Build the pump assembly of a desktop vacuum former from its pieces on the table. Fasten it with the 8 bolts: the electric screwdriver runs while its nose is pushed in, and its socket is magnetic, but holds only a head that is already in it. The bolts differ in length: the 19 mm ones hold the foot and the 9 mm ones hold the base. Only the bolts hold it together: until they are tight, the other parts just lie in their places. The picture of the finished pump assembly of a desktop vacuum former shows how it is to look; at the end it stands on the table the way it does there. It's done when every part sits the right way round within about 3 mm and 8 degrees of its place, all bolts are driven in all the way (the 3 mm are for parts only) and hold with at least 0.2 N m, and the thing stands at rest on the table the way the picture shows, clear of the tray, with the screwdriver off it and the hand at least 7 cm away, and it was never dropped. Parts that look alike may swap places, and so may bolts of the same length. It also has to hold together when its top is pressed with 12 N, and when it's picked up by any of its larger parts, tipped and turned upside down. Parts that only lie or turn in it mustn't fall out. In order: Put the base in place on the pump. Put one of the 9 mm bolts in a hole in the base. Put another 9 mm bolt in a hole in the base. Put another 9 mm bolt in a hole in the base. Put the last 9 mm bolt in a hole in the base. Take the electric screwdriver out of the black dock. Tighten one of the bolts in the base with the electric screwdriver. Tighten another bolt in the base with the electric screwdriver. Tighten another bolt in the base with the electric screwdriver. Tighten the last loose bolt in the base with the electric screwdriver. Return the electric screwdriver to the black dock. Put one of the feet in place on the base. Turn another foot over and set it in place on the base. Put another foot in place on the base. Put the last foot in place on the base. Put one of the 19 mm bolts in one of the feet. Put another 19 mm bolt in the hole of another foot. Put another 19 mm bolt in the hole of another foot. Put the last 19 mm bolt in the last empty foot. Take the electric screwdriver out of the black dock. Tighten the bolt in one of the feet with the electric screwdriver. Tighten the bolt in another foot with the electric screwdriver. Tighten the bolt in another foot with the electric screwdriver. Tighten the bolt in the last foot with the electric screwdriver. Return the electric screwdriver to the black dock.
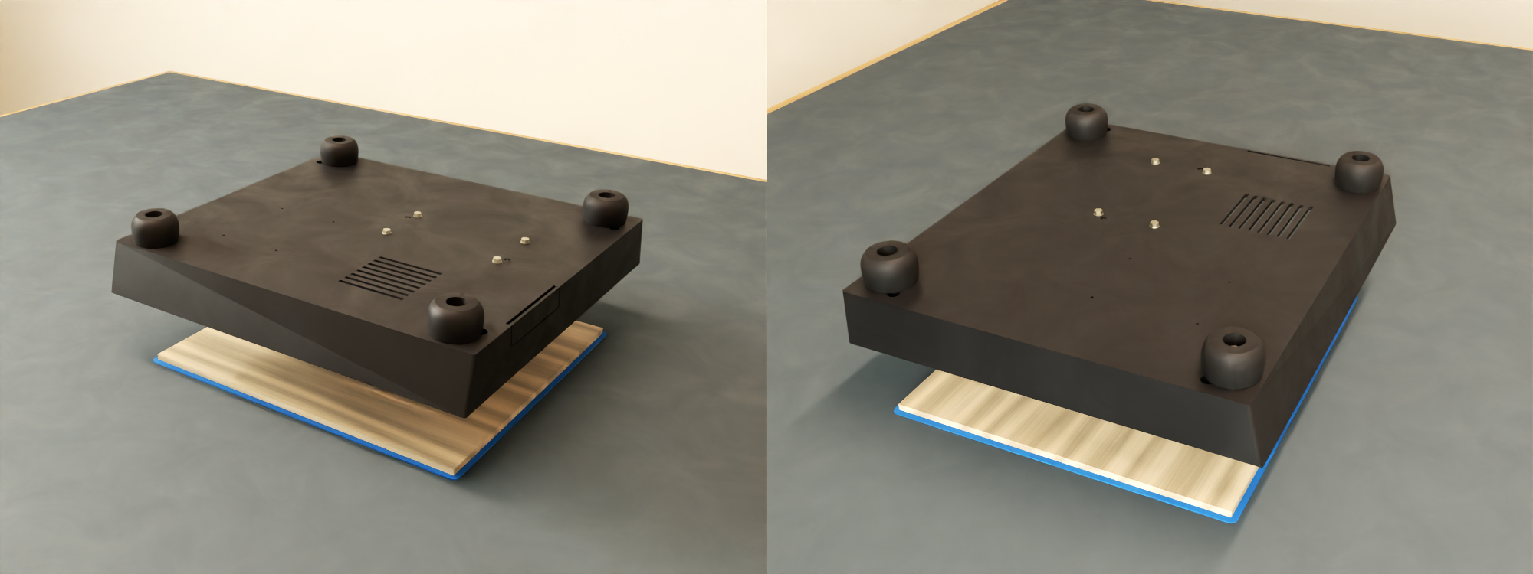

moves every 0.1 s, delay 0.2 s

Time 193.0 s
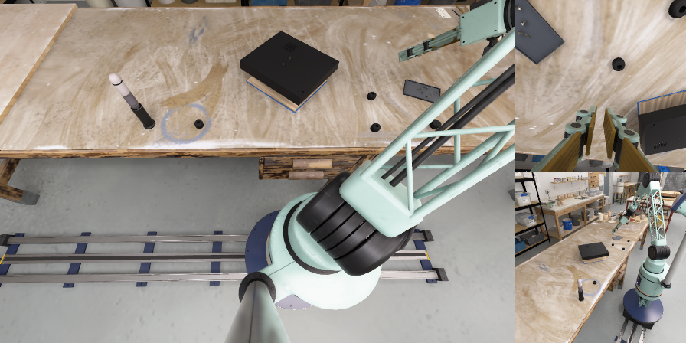C565 R642621420462580547411481459015e615464330 E474565

R553527496491517490500
R548534498490518490500
R542539499490520490500
R538540498491520489500
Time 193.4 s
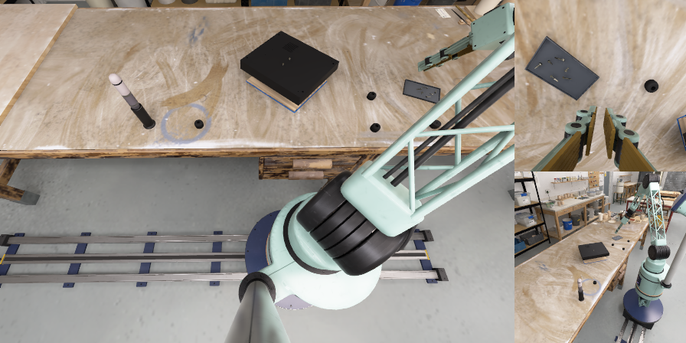C565 R664631418480588542402487483015e619467331 E474565

R531536498494517489500
R522531499496512491500
R513525498498507494500
R505520500
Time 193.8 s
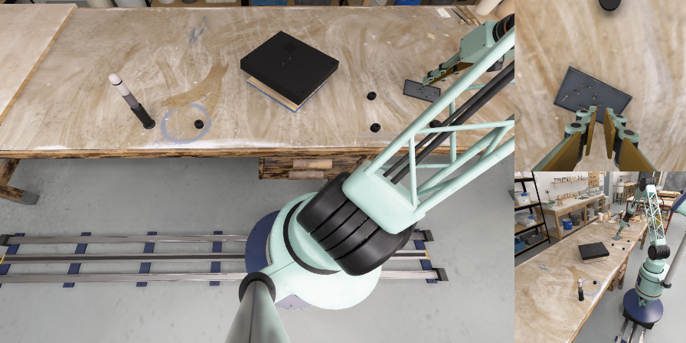C565 R679646417499594535400496508015e624474338 E474565

R501514500
hold
hold
hold
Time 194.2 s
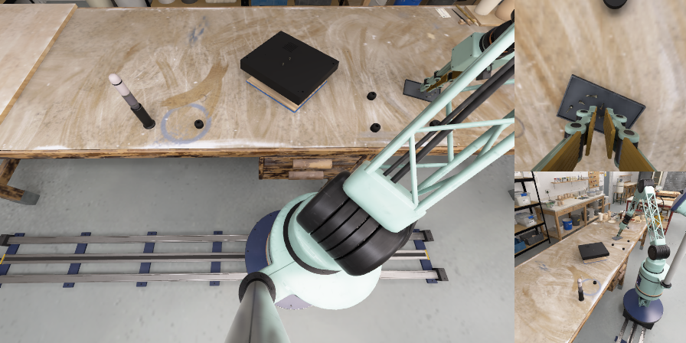C565 R681653417504594534401500512015e627478342 E474565

hold
hold
hold
hold
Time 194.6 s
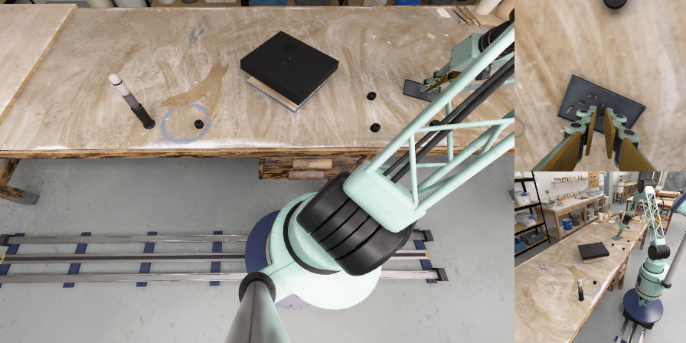C565 R681653417504594534401500512015e626478342 E474565

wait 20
R500501501
R500504503500499500500
R500507504499498500500
R500508505
R500507504500499500500
hold
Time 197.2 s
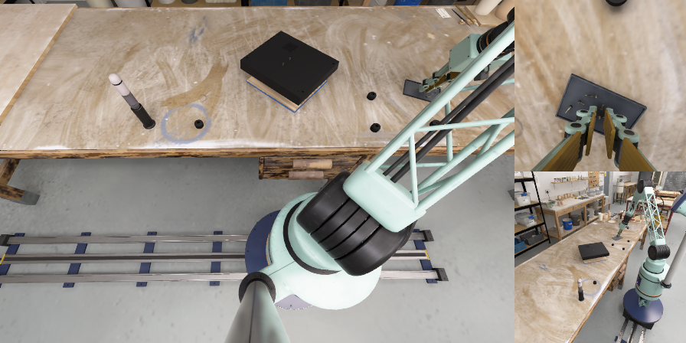C565 R681655418504594534401500510015e627479343 E474565

hold
hold
hold
hold
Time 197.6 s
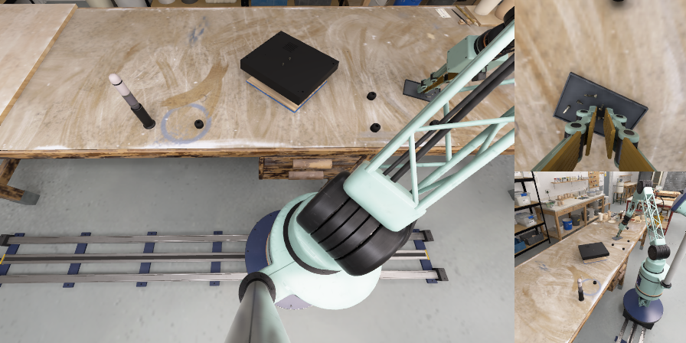C565 R681656419503594534400500509015e628480345 E474565

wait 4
R501502501500500500493
hold
hold
R501502501500500500497
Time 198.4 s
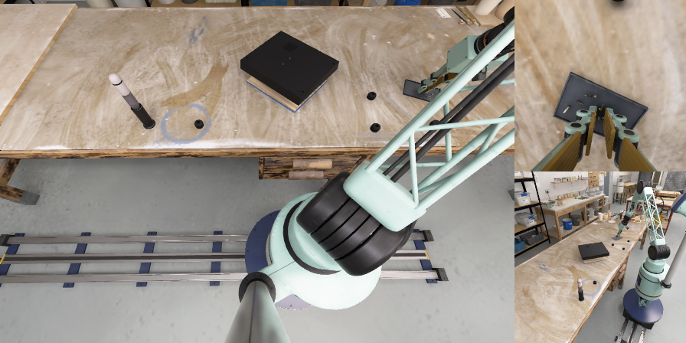C565 R681656419503594533400500509012e628480345 E474565

hold
hold
hold
hold
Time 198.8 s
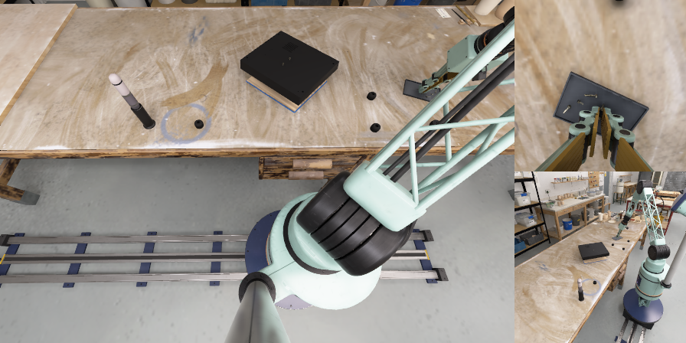C565 R681656419503594533400500509006e628481345 E474565

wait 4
R500501500
R500497500
R499493501
R496492505500496500500
R492495509499491500500
R490499511499488500500
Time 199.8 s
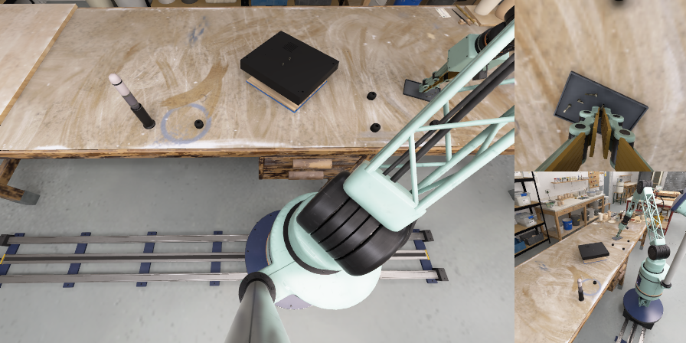C565 R681655419503594533400500509006e627480344 E474565

R490500511500488500500
R490500512501489500500
R490500511501489501500
R492502508500492501500
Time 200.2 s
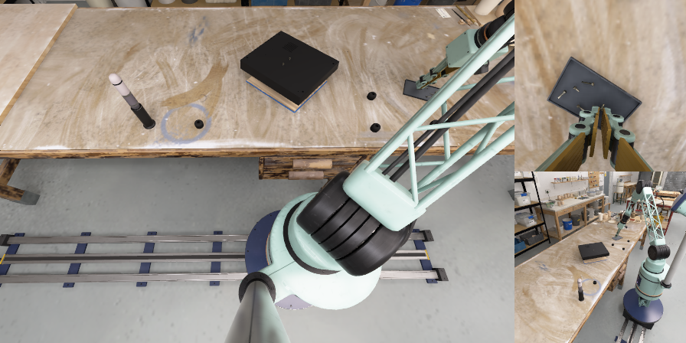C565 R678654423499595532400500494006e626481346 E474565

R496504505500495500500
R498505502
R500505500501500500505
hold
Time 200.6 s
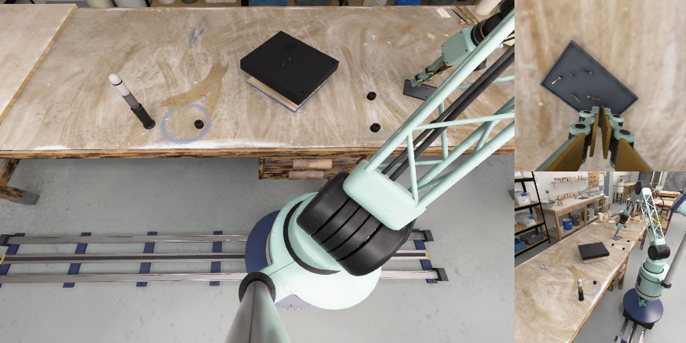C565 R674655427495595532402500483006e626482349 E474565

hold
hold
hold
hold
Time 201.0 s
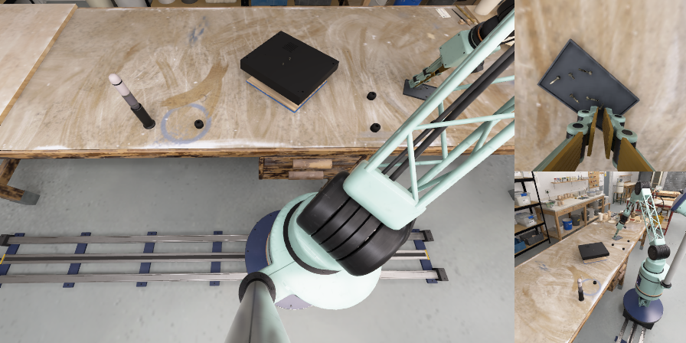C565 R674656427494594532402500482011e627483349 E474565

R500500500499500500503
R500501500497502500500
R500501501496505500500
R500501502494507500500
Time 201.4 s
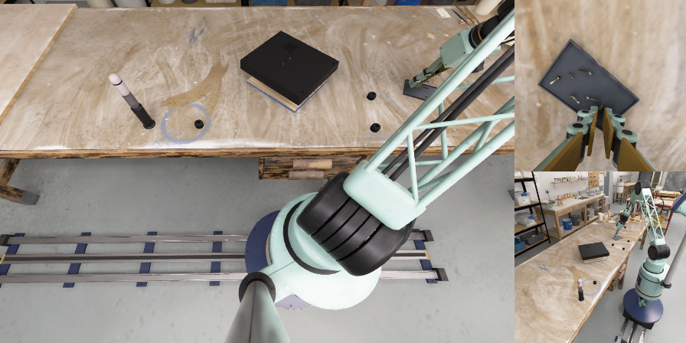C565 R674656427495595532402500482011e627483349 E474565

R501500502493508500500
R501501502492508499500
R501500501492508499500
R501501501492508499500
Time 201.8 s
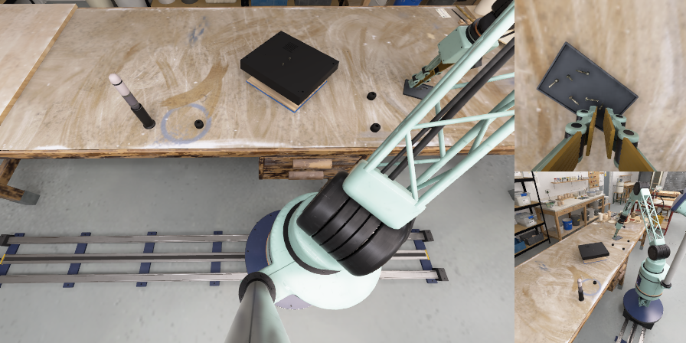C565 R675656427496597525400499491014e625484352 E474565

R501500502492508499500
R500501502492508499500
R501500502493508499500
R500502501495506499500
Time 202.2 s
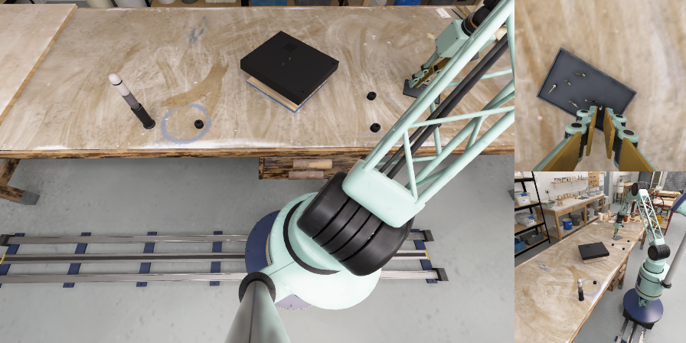C565 R675656428499599515400499503014e622485356 E474565

R500502501496503499500
R500502500
hold
R500501500
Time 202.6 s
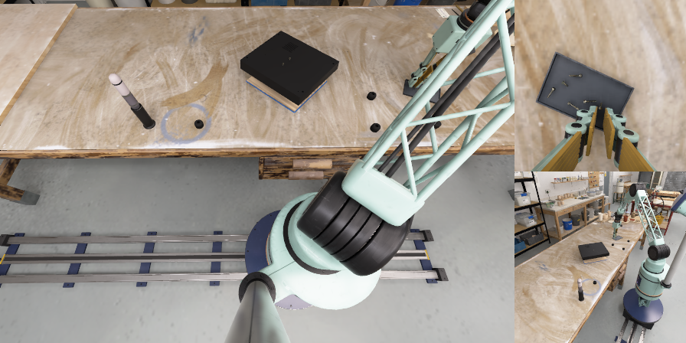C565 R675657429501600507401500512014e621488360 E474565

hold
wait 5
R501501500500502500500
R502500499500507500500
R503500498501510500500
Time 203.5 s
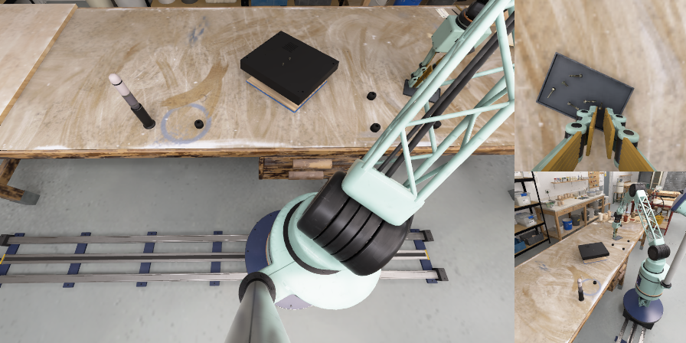C565 R675657429501600506401500512014e621488361 E474565

R502501498501507500500
hold
hold
hold
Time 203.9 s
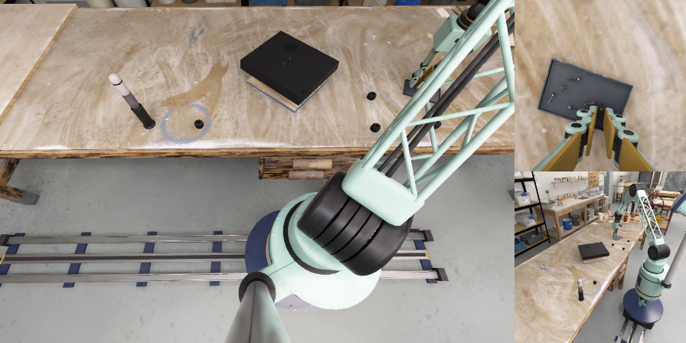C565 R676657428501600507402500522014e621488360 E474565

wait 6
R500501500500500500493
R500502500
hold
hold
hold
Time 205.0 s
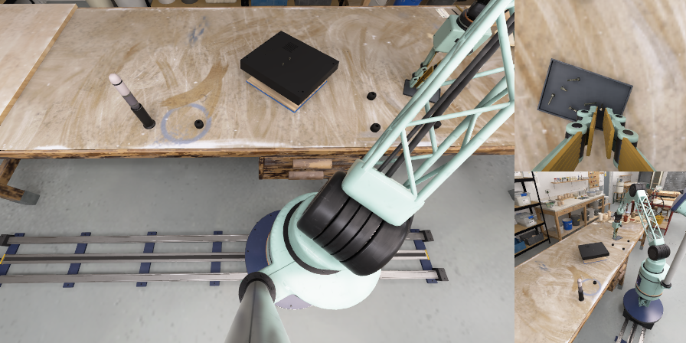C565 R676657428501600507403500522007e621488360 E474565

hold
R500501500500500500497
hold
hold
hold
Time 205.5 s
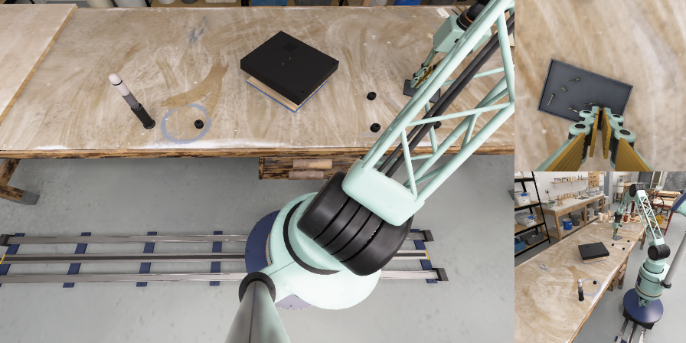C565 R676657428502600506403500522006e621488360 E474565

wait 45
R500500500
R500493500
R498483500500499501500
R488469502499494503500
R477461504498489506500
R468456506497483509500
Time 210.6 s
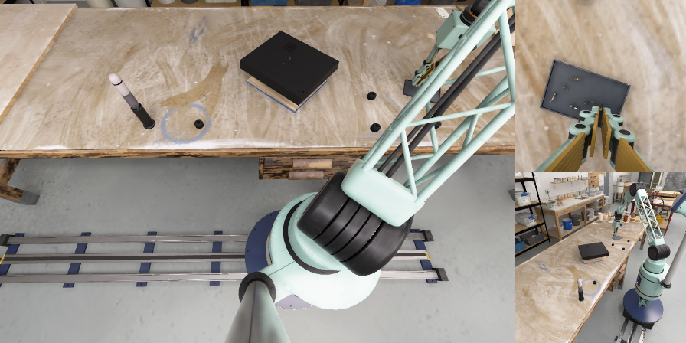C565 R675652428501600506402499521006e620486359 E474565

R464456506497480512500
R459459507498478514500
R456462507499478515500
R453468509500479515500
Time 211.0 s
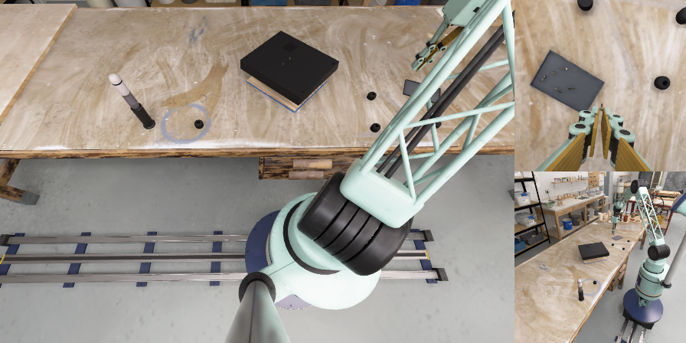C565 R662634430488599502401488497006e614479356 E474565

R449473510501480515500
R445479511502479516500
R443483510503478518500
R441487511505476520500
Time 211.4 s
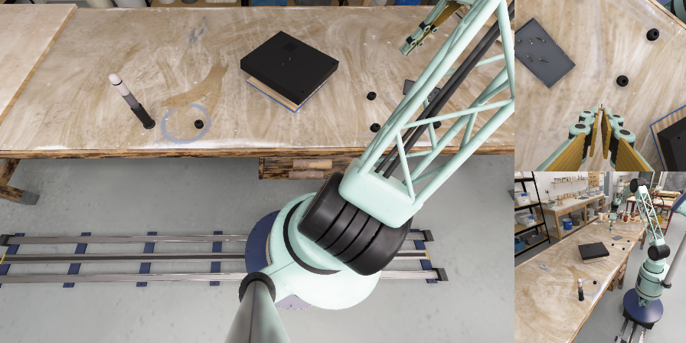C565 R642621434471596497410472467006e608476356 E474565

R441490511506475521500
R441493512507476521500
R441495512508478521500
R441497511508480521500
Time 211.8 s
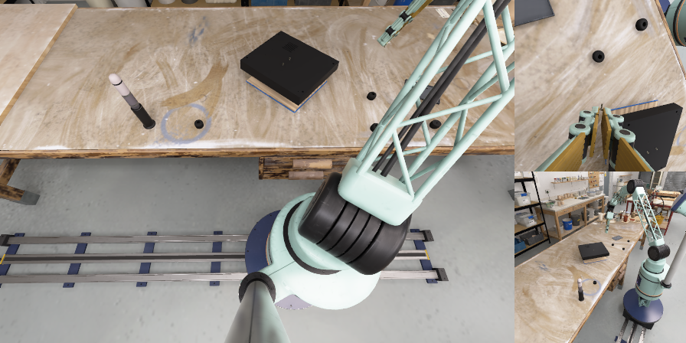C565 R618616438452587490435457437006e604478362 E474565

R441499511508481520500
R441500511508482520500
R442499511509482521500
R442500510510482523500
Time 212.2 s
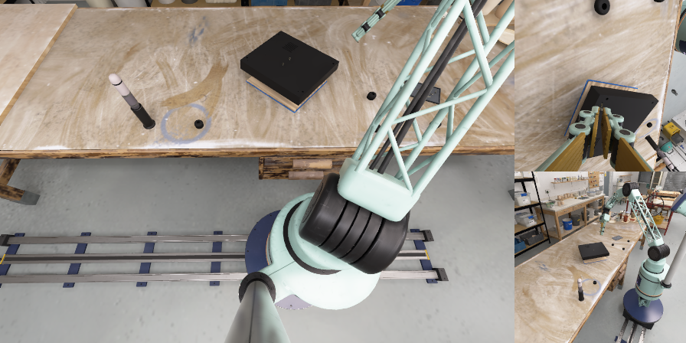C565 R593615443436575482468453417006e601485371 E474565

R442501508511482524500
R442502508512483525500
R443503510512485525500
R443506511509487522500
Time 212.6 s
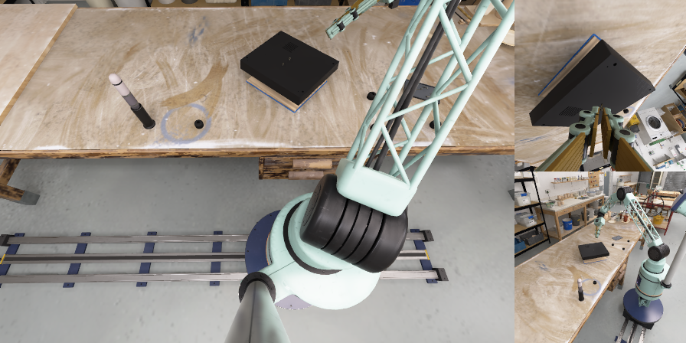C565 R570615447423558473505463407006e596494382 E474565

R441508510506488518500
R441510510506489517500
R443512510507489518500
R447515510508490521500
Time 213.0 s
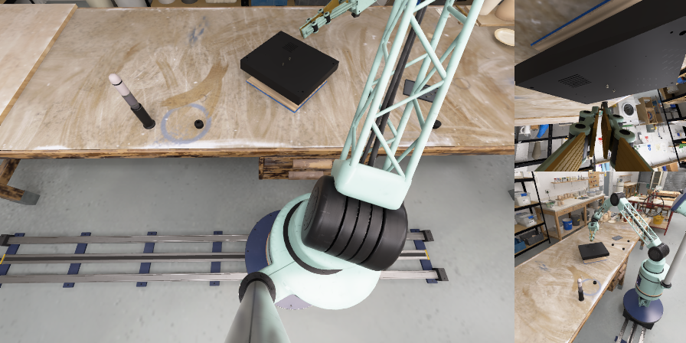C565 R546617451416540462532480407006e588506395 E474565

R452517509508491521500
R464519506506494516500
R476519503503498509500
R489518502501500504500
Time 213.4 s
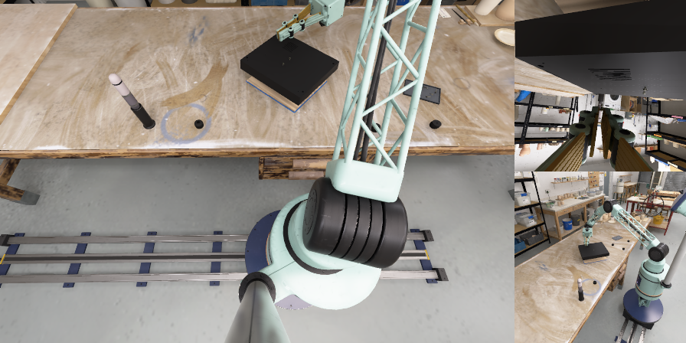C565 R525623455415523452549501413006e577523408 E474565

R496516501
R499510501
R500503500
R500501500501501500500
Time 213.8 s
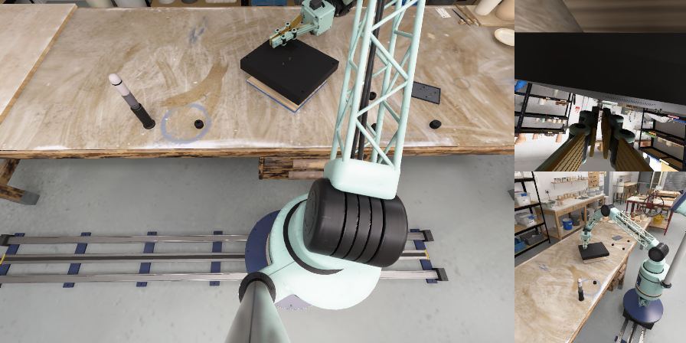C565 R521630456415519451551504414006e574532413 E474565

hold
hold
hold
hold
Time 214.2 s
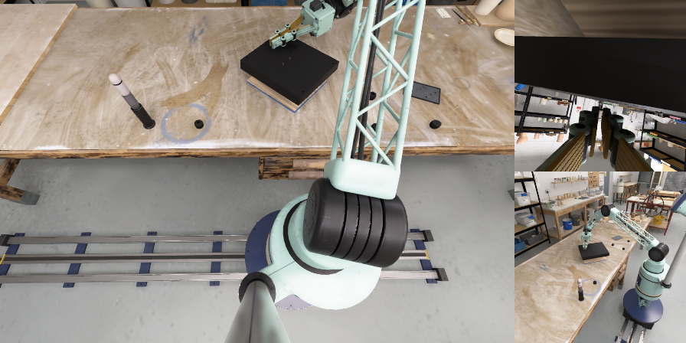C565 R521630456415519452550505414006e574532414 E474565

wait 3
R500501500500501500500
R500503500500502500500
R500503500500502500500
hold
hold
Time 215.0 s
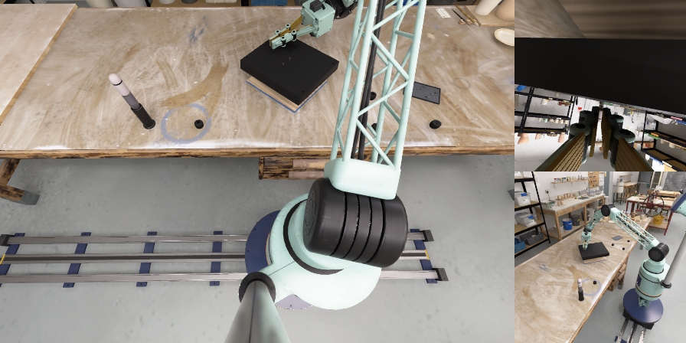C565 R520631456414520453549505413006e575532413 E474565

hold
hold
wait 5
R501500500500499499500
hold
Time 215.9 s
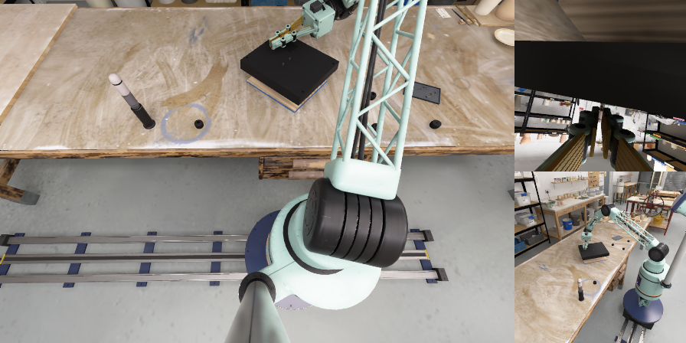C565 R520631456414520454548505412006e575532413 E474565

hold
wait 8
R500501500
R500502500
R500502500
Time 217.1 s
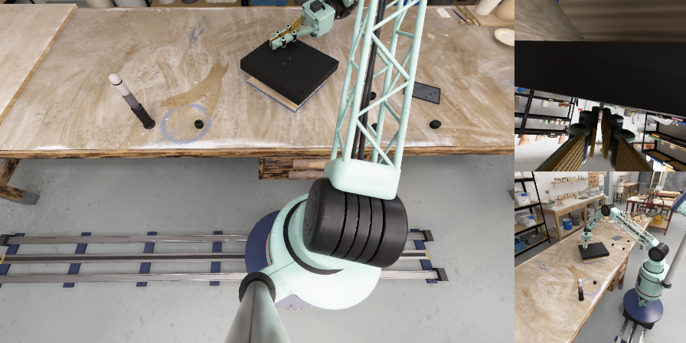C565 R521631456414520453549505413006e575532413 E474565

hold
hold
hold
hold
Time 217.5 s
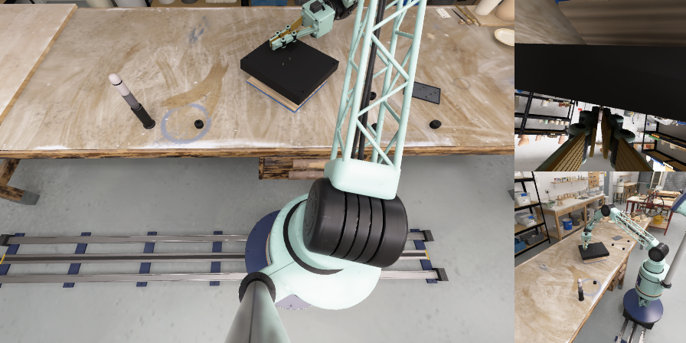C565 R521632456414520453549505413006e575532413 E474565

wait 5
R500501501
hold
hold
hold
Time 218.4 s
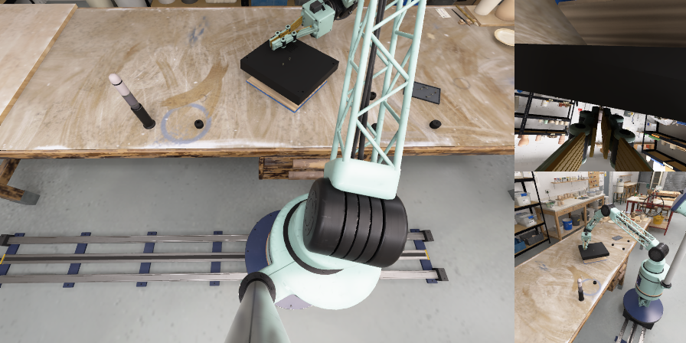C565 R521632456414520453549505413006e575532414 E474565

hold
hold
hold
hold
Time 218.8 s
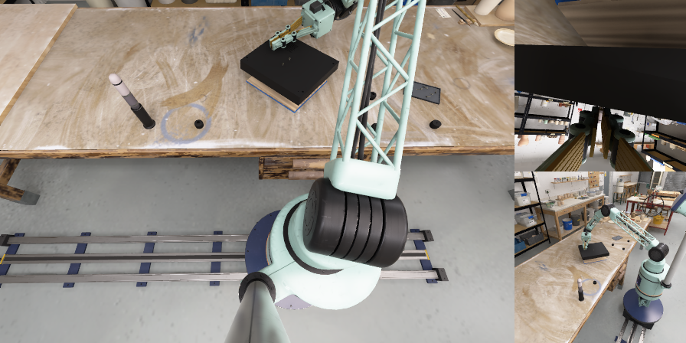C565 R521632456414520453549504413006e575532414 E474565

hold
hold
hold
hold
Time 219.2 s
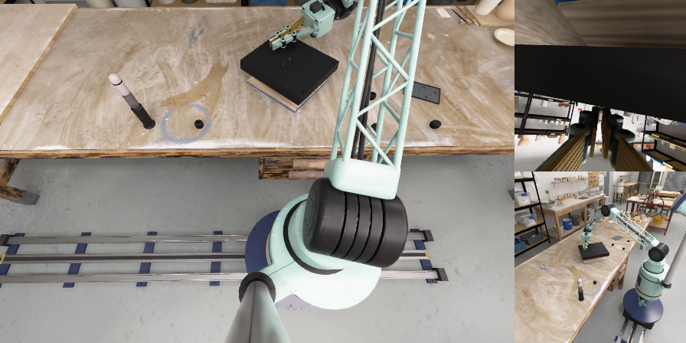C565 R521632456414520453549504413006e575532414 E474565

hold
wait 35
R499501500
hold
R500502500501500500510
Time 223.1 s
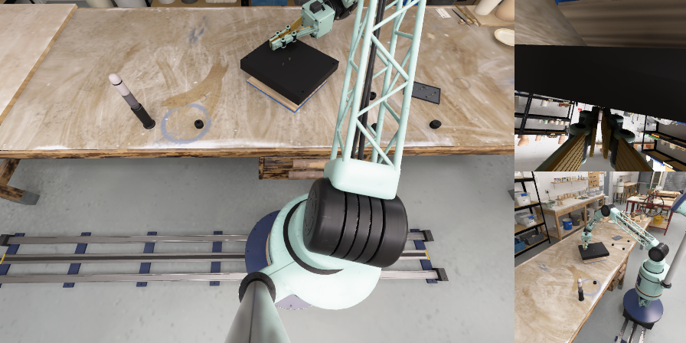C565 R521632456414520453549504413006e575532414 E474565

hold
hold
hold
hold
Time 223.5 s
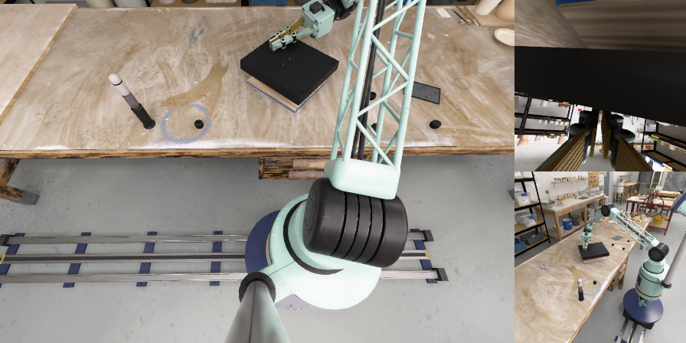C565 R521633456414521453549505413011e575533414 E474565

hold
hold
hold
R500498500
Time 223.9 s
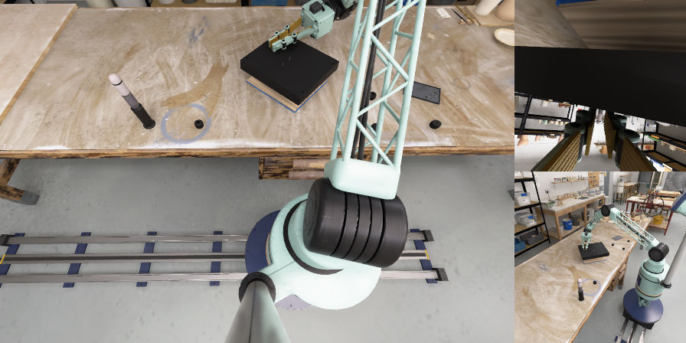C565 R521633456414521453549505413016e575532414 E474565

R500492500
R504484498501500499503
R518477495506498497500
R533475492511495495500
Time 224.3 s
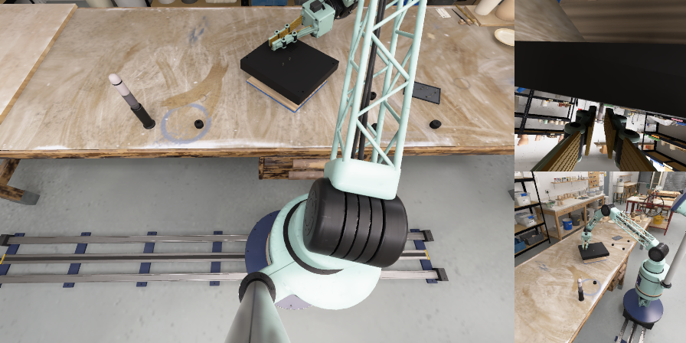C565 R521631456414521453549505413016e575532413 E474565

R546479489515492492496
R552486487517490491500
R555490486516490492500
R555493488513491493500
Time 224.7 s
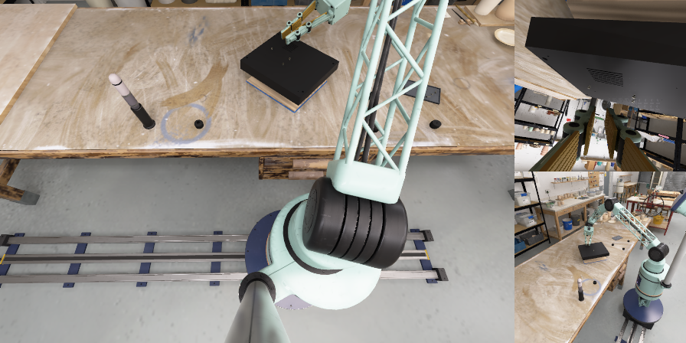C565 R535622452420535452556515418015e578519406 E474565

R555494488511492493500
R556495488511490492500
R558496487513485490500
R557498487514480487500
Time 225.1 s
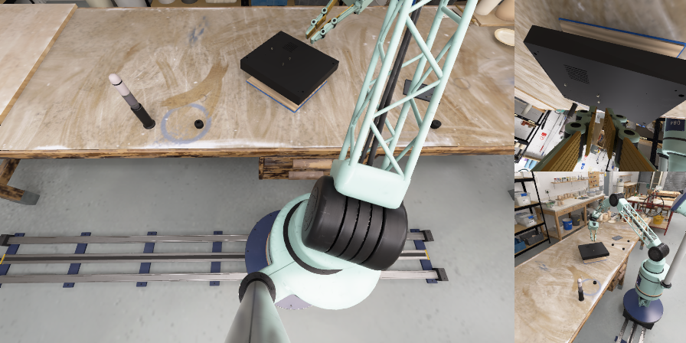C565 R558619447429552453565525429016e586508397 E474565

R557498485513478485500
R558499484512478485500
R559500484510479486500
R558501485509479486500
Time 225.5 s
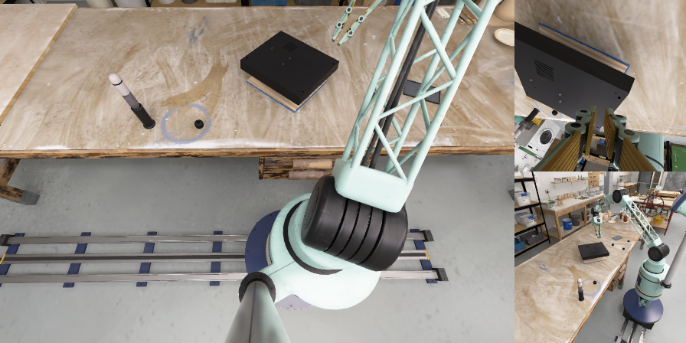C565 R582617441450571450584525452016e588499390 E474565

R557500485508480486500
R557499486508480486500
R558500486507478486500
R558501487507477486500
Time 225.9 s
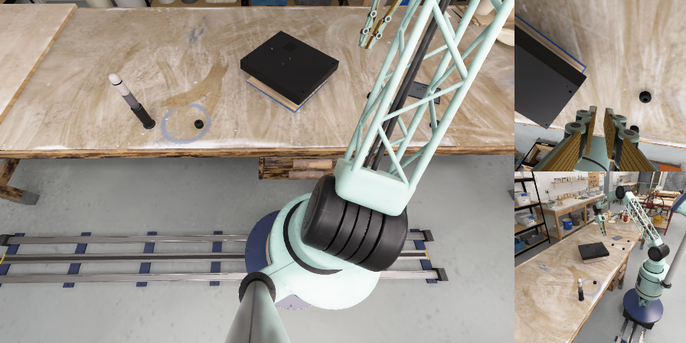C565 R606617434476583450597515479016e588490382 E474565

R558504488507475486500
R559506488507472487500
R558507488506468487500
R557507487505467488500
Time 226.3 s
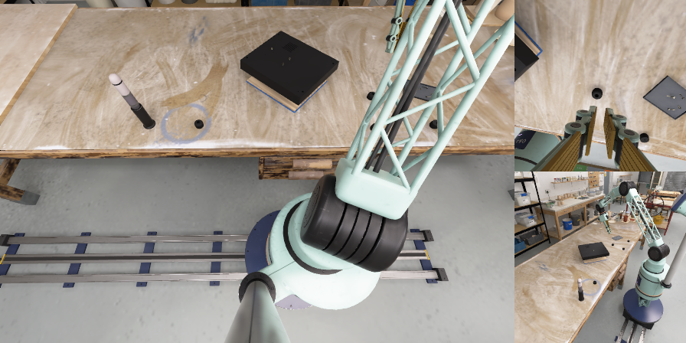C565 R631619429504590456599501511016e588482375 E474565

R554509488504471491500
R553513488502475494500
R552519487500477496500
R550525486500476497500
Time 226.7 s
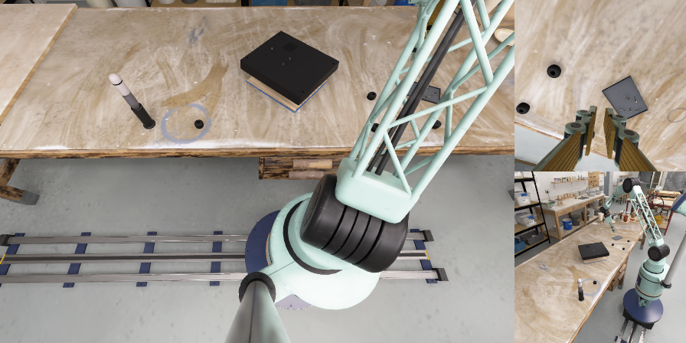C565 R654622423530590469586489550016e588474366 E474565

R548532487499473497500
R546536488498471498500
R542538491497471499500
R537535491497473500500
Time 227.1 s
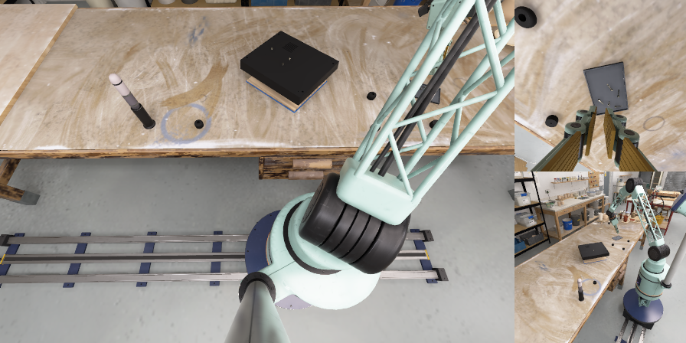C565 R675633418541589479563489577016e596475363 E474565

R527529494498480500500
R518525496499488499500
R509522498500494499500
R503518498
